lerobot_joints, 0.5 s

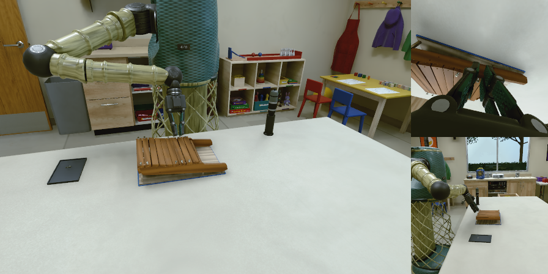R joints 72 39 76 137 32 85 92, 527 -29 77, 49 9 -87, -21 98 -2, 13. Torso joints 697. Base. Camera 1463 4 517, -89 8 -45, 8 100 2
{"j1.pos": 72.3, "j2.pos": 39.1, "j3.pos": 76.1, "j4.pos": 137.0, "j5.pos": 32.0, "j6.pos": 85.1, "j7.pos": 91.8, "grip.pos": 12, "t1.pos": 696.9, "forward.pos": 0.0, "left.pos": 0.0, "turn_left.pos": 0.0}

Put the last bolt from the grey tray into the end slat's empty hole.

{"j1.pos": 80.9, "j2.pos": 45.7, "j3.pos": 75.8, "j4.pos": 138.2, "j5.pos": 43.7, "j6.pos": 83.4, "j7.pos": 74.4, "grip.pos": 15, "t1.pos": 698.4, "forward.pos": 0.0, "left.pos": 0.0, "turn_left.pos": 0.0}
